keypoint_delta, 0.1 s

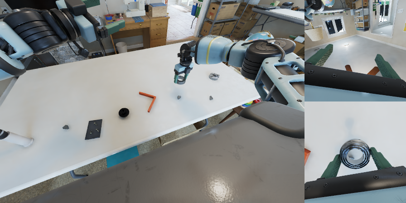R 196 472 547, 1 100 0, 88 -1 47, 75. L -145 92 436, 63 -3 77, -73 -36 58, 110. Base. Head -20 53. Camera 577, 0 80 60, 100 0 0

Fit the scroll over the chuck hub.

R500498500509500504491501495 L479520497545457473492542494
